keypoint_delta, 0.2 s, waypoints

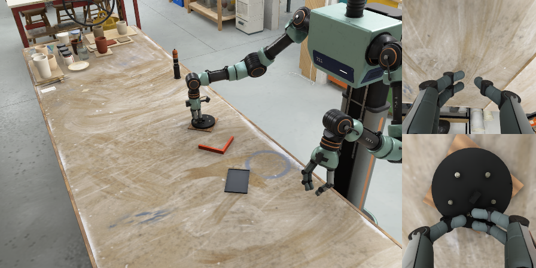R -91 1085 1693, 0 100 0, 32 0 -95, 8, tips 0 -13 130, 12 12 131, -12 12 130. L 321 882 930, -27 93 -25, 61 -4 -79, 17, tips 0 18 146, 12 -16 146, -12 -16 146. Base. Camera 1108, -3 57 82, 100 6 0

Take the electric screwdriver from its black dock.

R500495500498500504501500496t500500500i500499500m500499500 L500500500503500496497500503t500500500i500501500m500500500 B500500500
